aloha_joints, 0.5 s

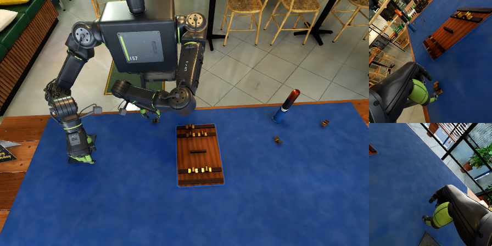R joints 29 42 -24 122 38 -90 30, 464 -220 132, 0 0 -100, 98 18 0, 23, tips 16 20 124, 15 74 126, 7 43 74, -10 40 66, -21 39 59. L joints 73 -9 -107 106 -94 115 29, 234 -6 49, 0 1 -100, -5 -100 -1, 21, tips 15 -22 124, 15 -72 125, 6 -44 74, -10 -40 66, -21 -39 60. Torso joints 391. Base. Camera 769 155 824, -53 0 -85, 4 100 -2
[1.268, -0.149, -1.860, 1.851, -1.633, 2.013, 0.500, 0.22, 0.015, -0.022, 0.124, 0.015, -0.072, 0.125, 0.006, -0.044, 0.074, -0.010, -0.040, 0.066, -0.021, -0.039, 0.060, 0.500, 0.731, -0.422, 2.136, 0.664, -1.562, 0.525, 0.24, 0.016, 0.020, 0.124, 0.015, 0.074, 0.126, 0.007, 0.043, 0.074, -0.010, 0.040, 0.066, -0.021, 0.039, 0.059, 0.391, 0.000, 0.000, 0.000]

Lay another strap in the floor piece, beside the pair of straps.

[1.251, -0.143, -1.873, 1.850, -1.652, 2.008, 0.502, 0.22, 0.015, -0.021, 0.124, 0.015, -0.072, 0.125, 0.006, -0.044, 0.074, -0.010, -0.040, 0.066, -0.021, -0.039, 0.060, 0.500, 0.731, -0.421, 2.136, 0.664, -1.562, 0.525, 0.24, 0.016, 0.020, 0.124, 0.015, 0.073, 0.126, 0.007, 0.043, 0.075, -0.010, 0.040, 0.066, -0.021, 0.039, 0.059, 0.391, 0.000, 0.000, 0.000]
